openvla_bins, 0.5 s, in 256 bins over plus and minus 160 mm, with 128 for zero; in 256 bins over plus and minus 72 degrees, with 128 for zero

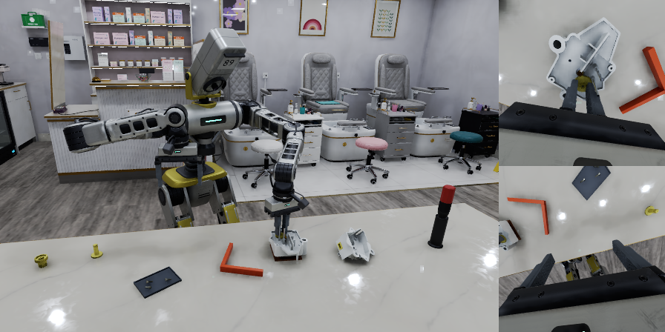R -216 50 1001, -2 94 34, -99 3 -13, 110. L 107 216 1075, -2 94 34, -88 15 -45, 17. Base. Camera 645, 1 -94 -34

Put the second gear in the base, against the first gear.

128 128 128 128 128 128 254 128 91 114 128 128 128 39 128 128 128
